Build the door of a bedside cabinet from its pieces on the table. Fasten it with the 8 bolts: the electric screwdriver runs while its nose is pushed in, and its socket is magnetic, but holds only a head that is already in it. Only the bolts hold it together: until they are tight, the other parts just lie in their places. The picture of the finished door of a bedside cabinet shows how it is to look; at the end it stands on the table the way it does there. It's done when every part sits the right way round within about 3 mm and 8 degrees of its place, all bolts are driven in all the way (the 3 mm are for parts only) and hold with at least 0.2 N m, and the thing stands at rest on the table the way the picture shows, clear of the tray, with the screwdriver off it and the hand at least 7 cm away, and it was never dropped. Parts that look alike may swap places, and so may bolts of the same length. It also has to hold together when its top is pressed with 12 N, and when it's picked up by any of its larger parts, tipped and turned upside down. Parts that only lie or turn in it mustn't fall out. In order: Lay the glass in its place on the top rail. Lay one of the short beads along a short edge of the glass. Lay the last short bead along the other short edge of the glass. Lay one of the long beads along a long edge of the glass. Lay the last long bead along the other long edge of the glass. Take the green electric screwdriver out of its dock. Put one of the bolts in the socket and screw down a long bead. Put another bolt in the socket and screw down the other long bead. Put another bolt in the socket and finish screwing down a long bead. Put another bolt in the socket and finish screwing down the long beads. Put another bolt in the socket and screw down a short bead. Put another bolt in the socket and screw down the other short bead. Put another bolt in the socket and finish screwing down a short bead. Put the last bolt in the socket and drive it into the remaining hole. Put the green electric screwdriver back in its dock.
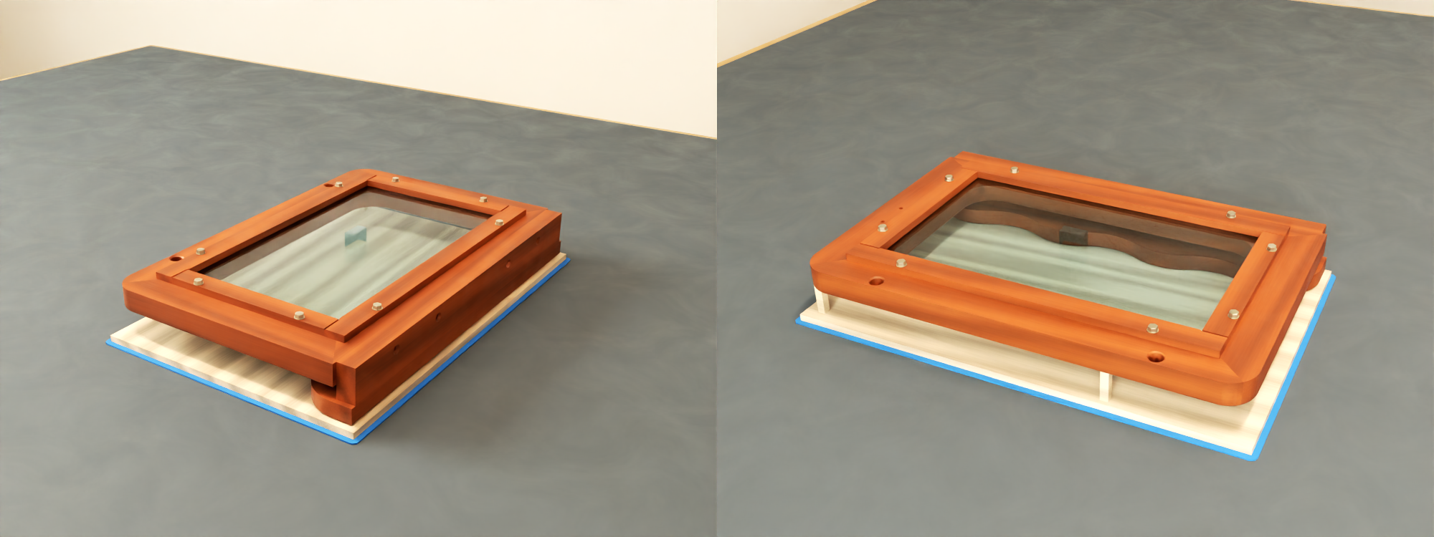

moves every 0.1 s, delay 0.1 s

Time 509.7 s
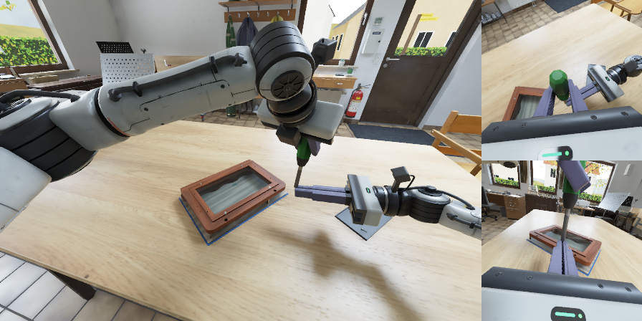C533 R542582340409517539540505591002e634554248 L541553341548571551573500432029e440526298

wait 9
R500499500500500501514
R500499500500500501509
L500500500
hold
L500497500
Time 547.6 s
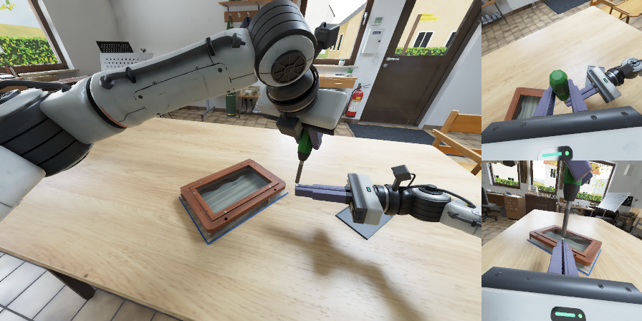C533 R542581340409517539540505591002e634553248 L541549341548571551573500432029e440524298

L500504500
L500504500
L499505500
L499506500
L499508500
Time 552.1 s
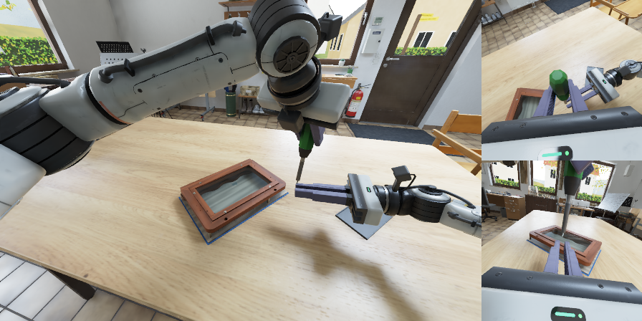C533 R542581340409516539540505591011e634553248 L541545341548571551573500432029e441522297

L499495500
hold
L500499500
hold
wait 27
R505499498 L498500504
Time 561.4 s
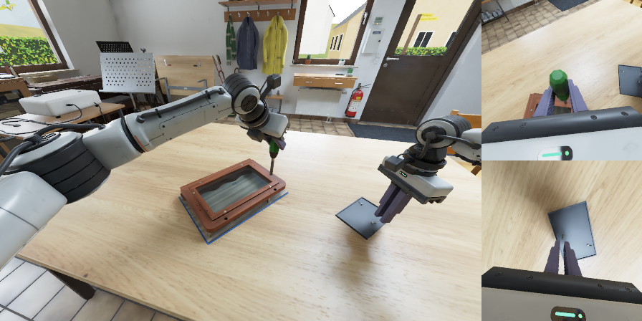C533 R601603333499600505497495600010e629538259 L530568374548571551573500432029e439537300

hold
L500500499
hold
L500500500
L500501500
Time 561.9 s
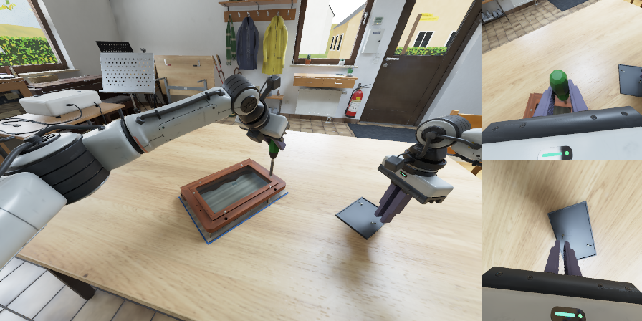C533 R601603333499600505497495600010e629538259 L530568374548571551573500432029e438538300

hold
L500501499
L500501499
L500502500
hold
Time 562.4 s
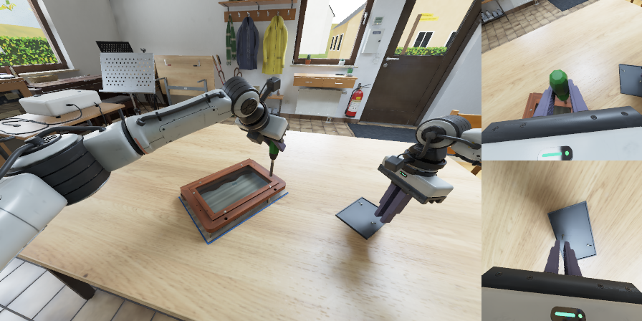C533 R601603333499600505497495600010e629538259 L530569374548571552573500432029e438538300

L500502500
L500503500
L500504500
R500500500 L500505500
L500505500
L500500500
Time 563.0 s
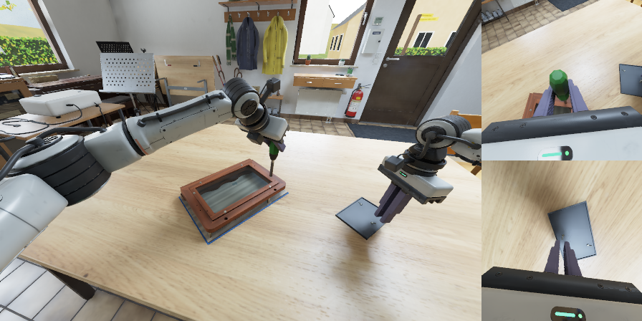C533 R601603333499600505497495600010e629538259 L530570374548571552573500432029e438539300

hold
hold
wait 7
L500502500
L500503500
L500504500
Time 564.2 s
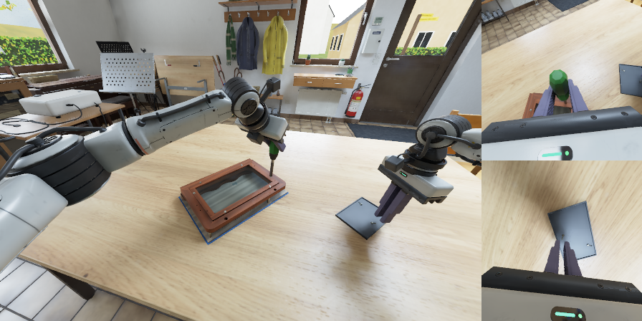C533 R601603333499600505497495600010e629538259 L530569374548571552573500432029e438539300

L500505500
L500506500
L500506500
L500506500
L500506500
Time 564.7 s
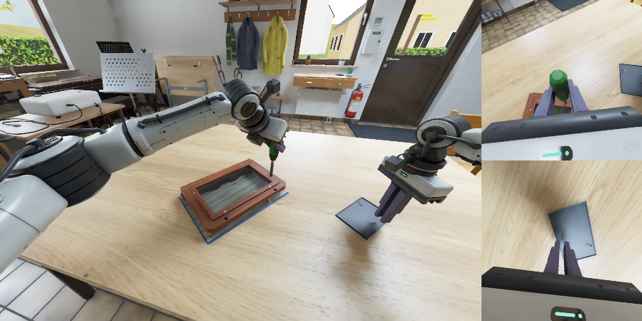C533 R601603333499600505497495600010e629538259 L530570374548571552573500432029e438539300

L500506500
hold
L500506500
hold
hold
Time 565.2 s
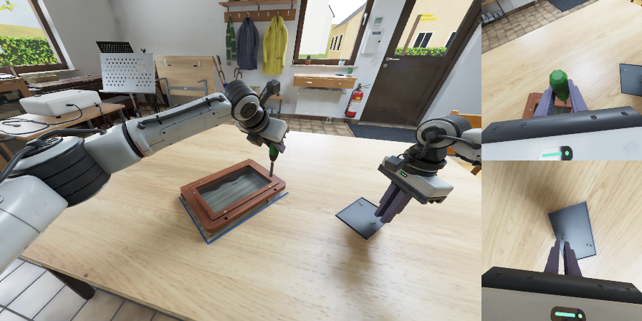C533 R601603333499600505497495600010e629538259 L530570374548570552573501432029e438539300

L500506501
hold
L500506500
hold
hold
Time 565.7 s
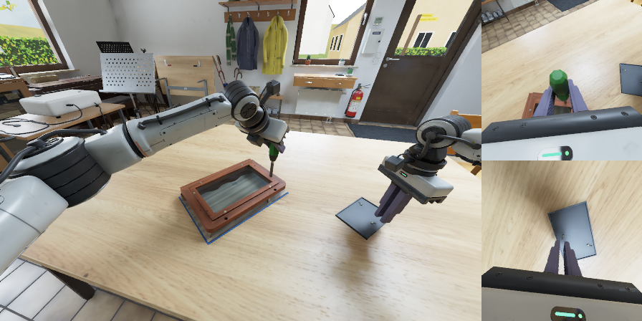C533 R601602333499600505497495600010e629538259 L530571374548570552573501432029e438539300

hold
L500506500
hold
hold
L500506501
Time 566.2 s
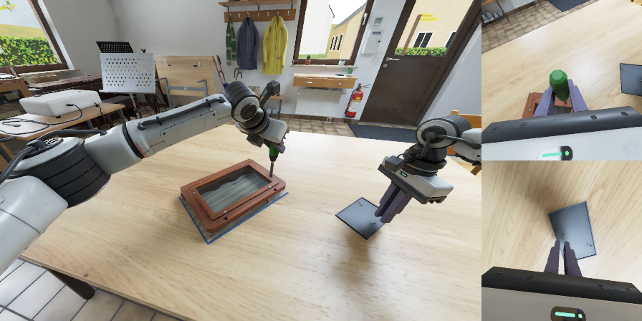C533 R601602333499600505497495600010e629538259 L530571374548570552573501432029e438540300

hold
hold
L500506500
hold
hold
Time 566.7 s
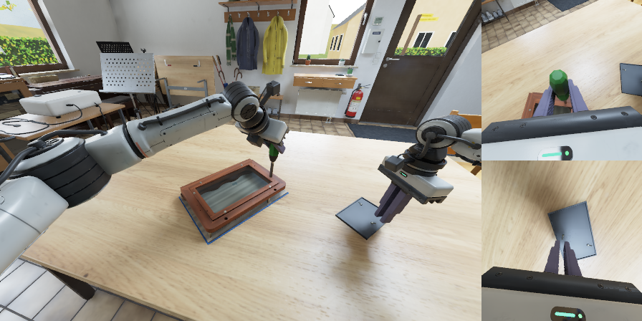C533 R601602333499600505497495600010e629538259 L530571374548571552573500432029e438540300

hold
hold
L500506500
hold
hold
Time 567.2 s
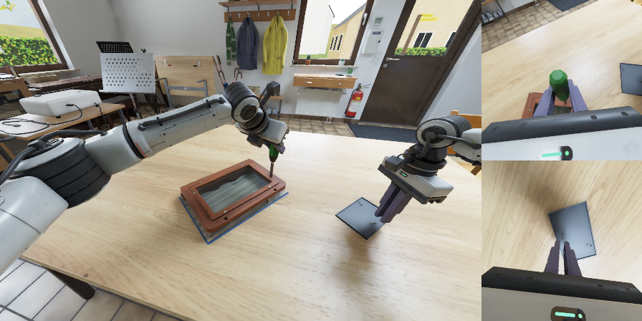C533 R601602333499600505497495600010e629538259 L530571374548570552573501432029e438540300

L500506501
hold
L500506500
hold
L501506500
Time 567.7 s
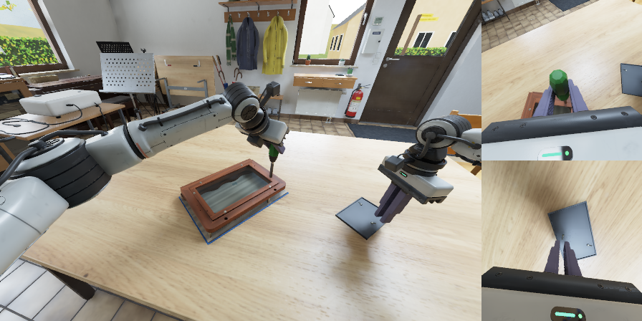C533 R601602333499600505497495600010e629538259 L530572374548571552573500432030e438540300

hold
hold
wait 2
L500504500
L500502500
L500500500
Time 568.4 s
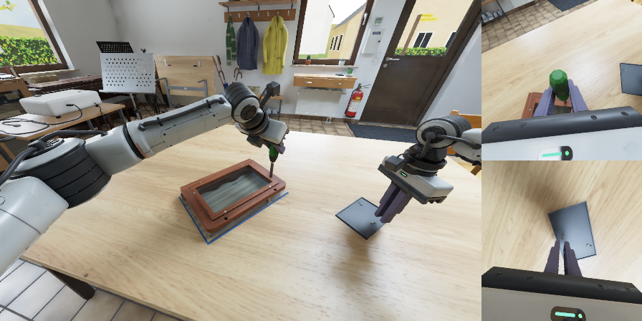C533 R601603333499600505497495600010e629538259 L530571374548571552573500432030e438540300

L500500500
hold
L500501500
hold
hold
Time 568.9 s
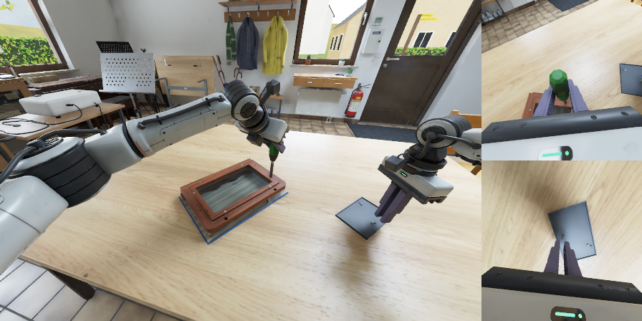C533 R601603333499600505497495600010e629538259 L530571374548571552573500432030e438539300

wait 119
R500501500500500500497
R498501500500500500505
R496501499
R495502498500499500500
R495502498
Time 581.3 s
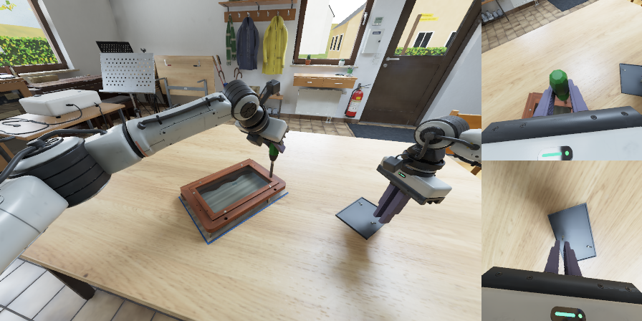C533 R600603333499600505496495600005e629538259 L530571374548571552573500432030e438539300

R495502498500500500497
R495501498
R495501498500499500500
R495502498500499500505
R497503499
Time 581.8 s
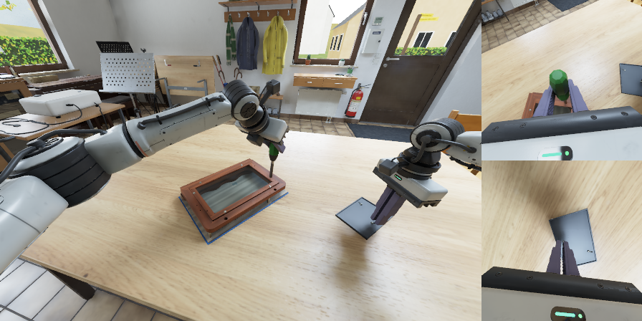C533 R597604331499600505496495600000e629538259 L530571374548571552573500432030e438539300

R499504500
R500505501
R500504500
R500503500
R501503500
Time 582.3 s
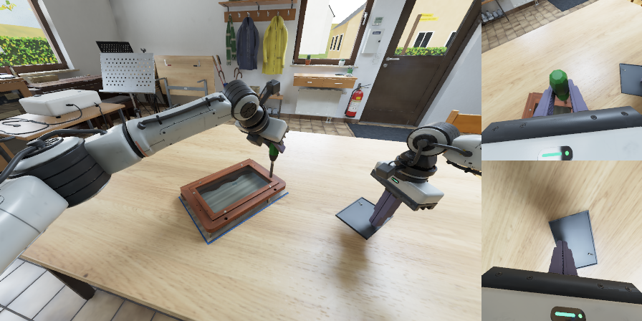C533 R596606331499600505495495600000e629539259 L530571374548571552573500432030e438539300

R501503500
R500503500
R500504500
R500500500 L500500500500500500500
hold
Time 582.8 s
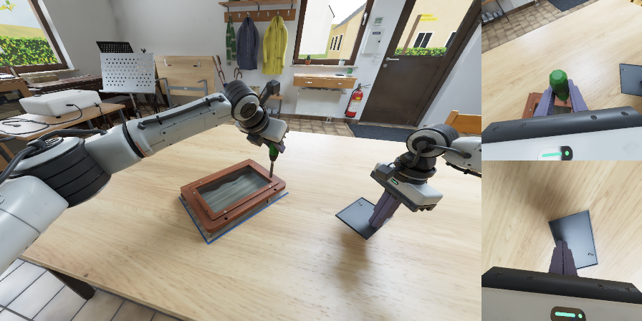C533 R597607331499600505496495600000e629539259 L530571374548570552573500432030e438539300

hold
hold
hold
hold
hold
R500501501
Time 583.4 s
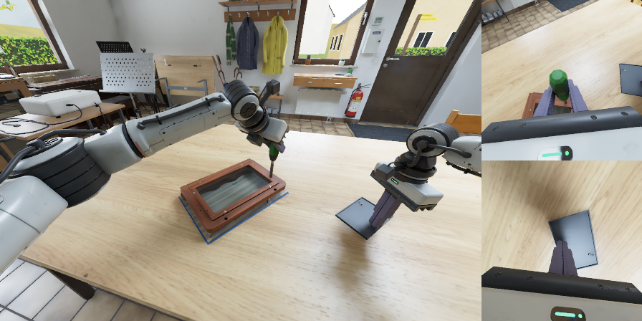C533 R597606331499600505495495600000e629539259 L530570374548571552573500432030e438539300

R499502502
R498502505
R497502507
R497502509
R496502510
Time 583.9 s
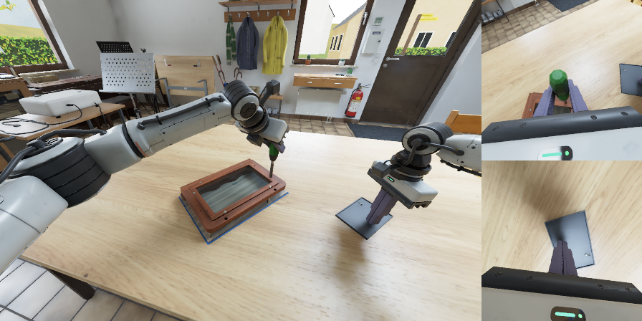C533 R595606335499600505495495600000e628539262 L530570374548571552573500432030e438539300

R496502509
R496502508
R498499505
R500495501500500500510
R506491500
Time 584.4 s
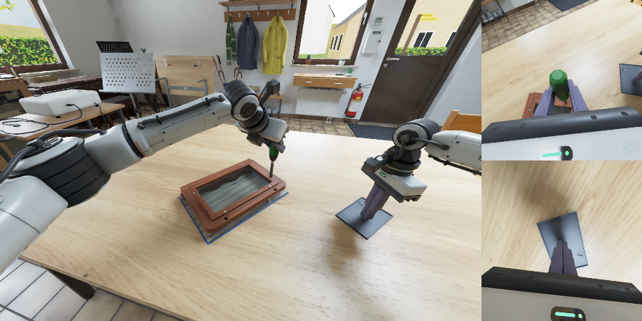C533 R594606338499600505496495600000e626538265 L530570374548571552573500432030e438539300

R512490498
R512493498
R509497498
R505499499
hold
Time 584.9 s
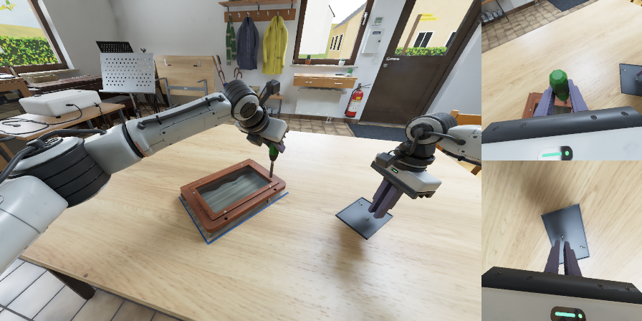C533 R599603337499600505495495600010e627538263 L530570374548571552573500432030e438539300

hold
hold
R500500500
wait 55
R500500500500499500500
R499501501500494500500
R498502501500488500500
R498503501500484500500
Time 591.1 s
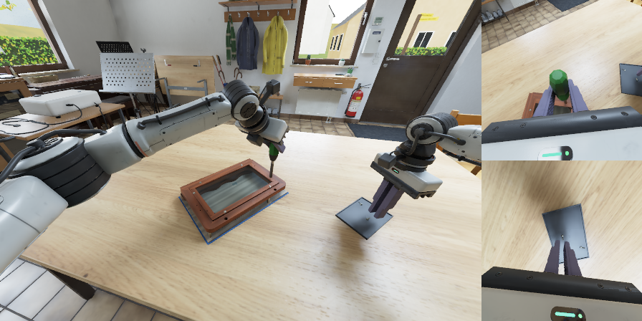C533 R599603337499600505486495599010e627538263 L530570374548571552573500432030e438539300

R498503501500483500500
R498503501500484500500
R501499500500506500500 L500499500
hold
hold
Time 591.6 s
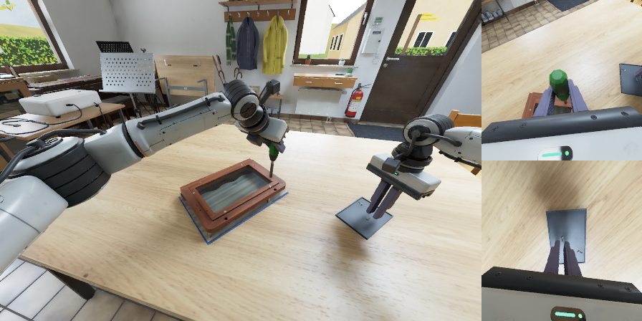C533 R598603337498600505478495597010e627538263 L530570374548571552573500432030e438539300

hold
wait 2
R500500499500500500497
R500500499500500500505
R500500500
hold
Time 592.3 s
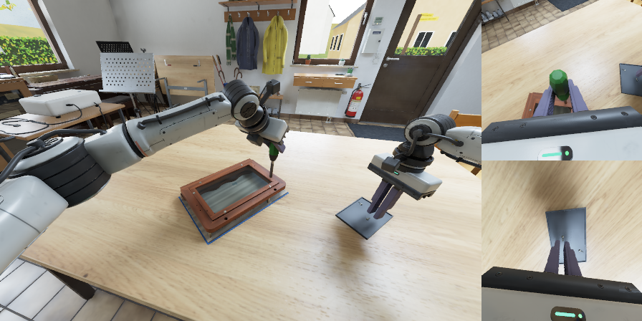C533 R598603337498600505478495597010e627538263 L530570374548571552573500432030e438539300

hold
R500500500500500500497
hold
hold
R500500500500500500505
hold
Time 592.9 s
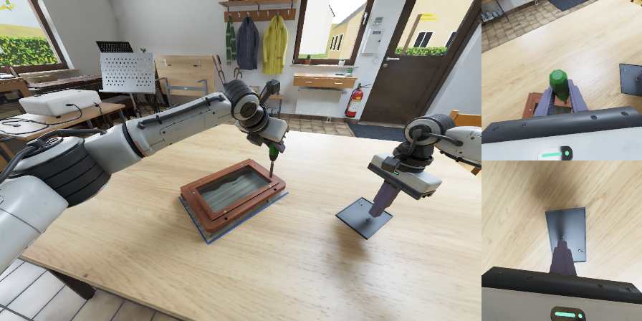C533 R598603337498600505478495597000e627538263 L530570374548571552573500432030e438539300

hold
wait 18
R500499500500500500510
hold
hold
hold
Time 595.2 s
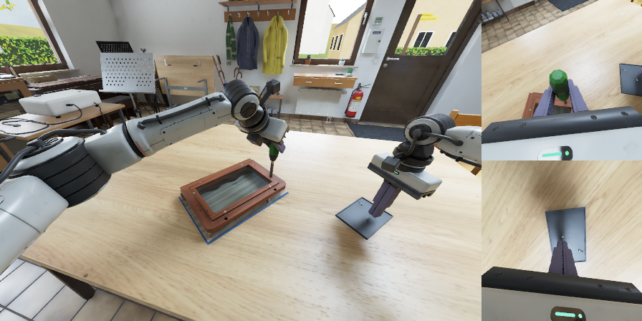C533 R598603337498600505478495597010e627538263 L530570374548571552573500432030e438539300

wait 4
R500499499
R500493499
R500489500
R501490501
R503494501
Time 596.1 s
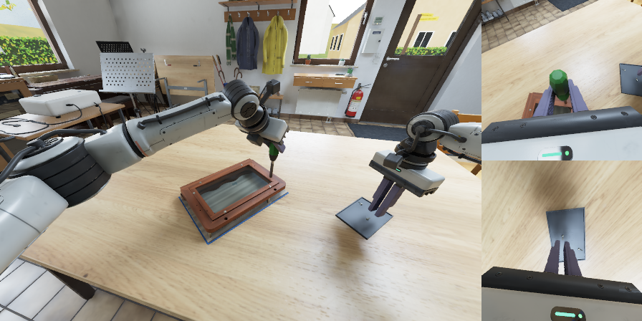C533 R598600337498600505478495597010e627537263 L530570374548571552573500432030e438539300

R502503501
R500510501
R500509500
hold
hold
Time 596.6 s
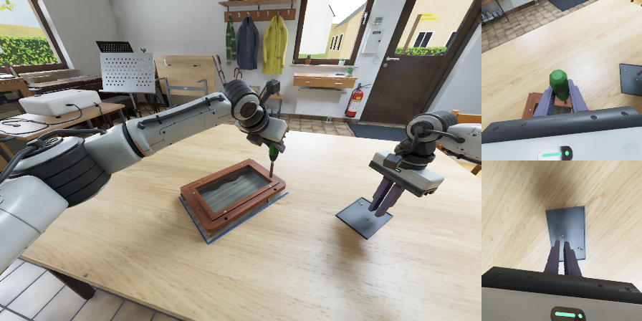C533 R599602337498600505478495597010e627538263 L530570374548571552573500432030e438539300

hold
hold
hold
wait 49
R499501500500496500500
R497503500500491500500
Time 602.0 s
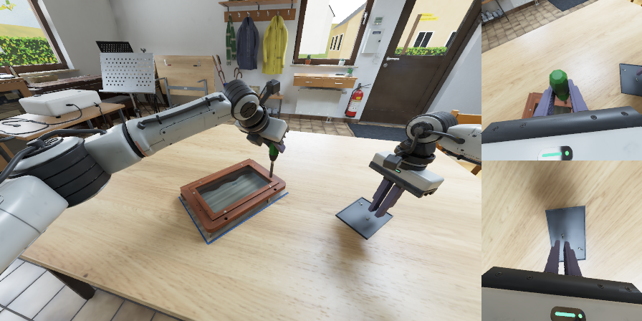C533 R599602337498600505477495597010e627538263 L530570374548571552573500432030e438539300

R496504500500488500500
R496504501500488500500
R496504501500489500500
R498504500500493500500
R500505499
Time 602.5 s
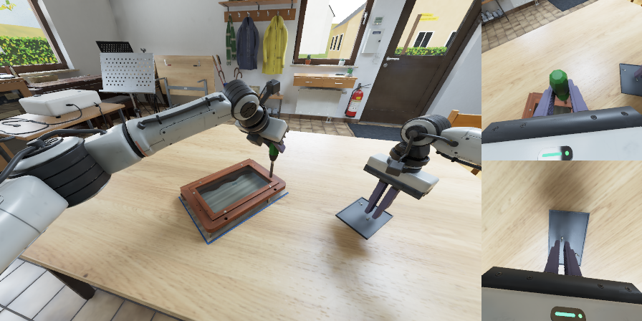C533 R596605337497600504458495591010e626539264 L530570374548571552573500432030e438539300

R501505499
R500505500
R500504500
R500503500
R500503500
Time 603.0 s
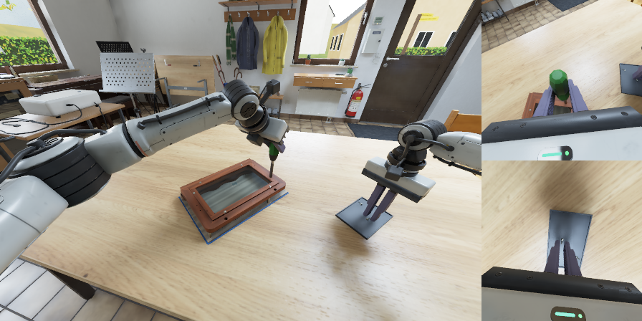C533 R596607337497600504457495590010e626540264 L530570374548571552573500432030e438539300

R500503500
R500503500
R500503500
R500503500
R500500500
hold
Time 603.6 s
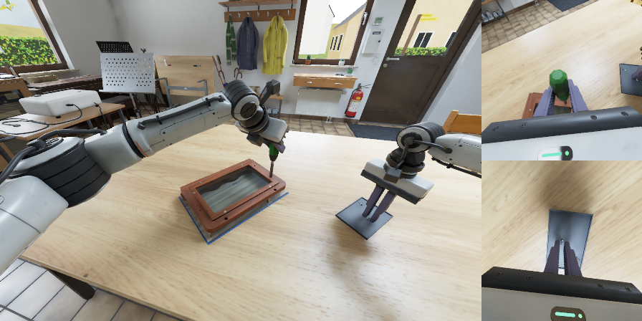C533 R596608337497600504457495590010e626540264 L530570374548571552573500432030e438539300

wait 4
R500500500500500500497
hold
hold
hold
R500500500500500500497
hold
R500500499500500500497
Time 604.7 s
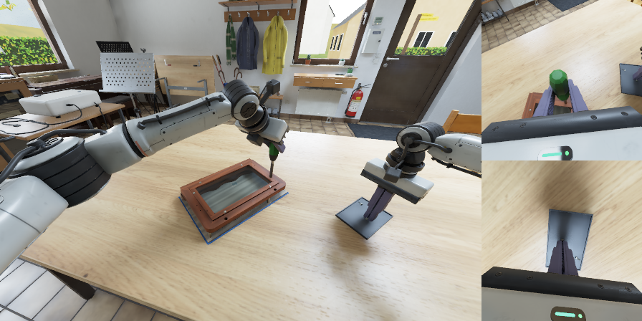C533 R596608337497600504457495590002e626540264 L530570374548571552573500432030e438539300

hold
R500500500
R500500500500500500505
hold
hold
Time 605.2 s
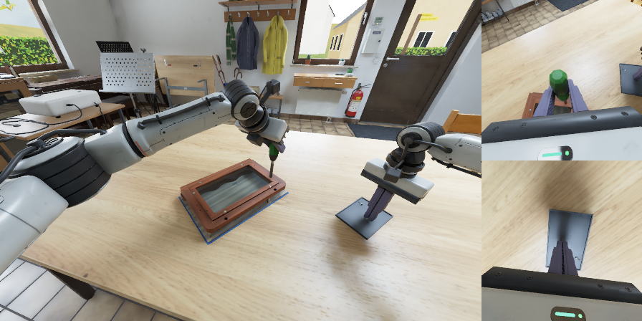C533 R596608337498600504457495590001e626540264 L530570374548571552573500432030e438539300

hold
hold
hold
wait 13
R500499500
R500493500 L500496500
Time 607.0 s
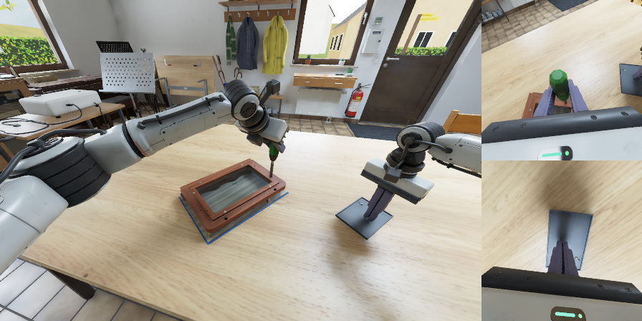C533 R596608337498600504457495590002e626540264 L530570374548571552573500432030e438539300

R499485500 L500492499
R497479500501501502500 L499485499
R493475499502503505500 L499481499
R485475499503508511500 L501474497
R476476500504512518500 L503467492
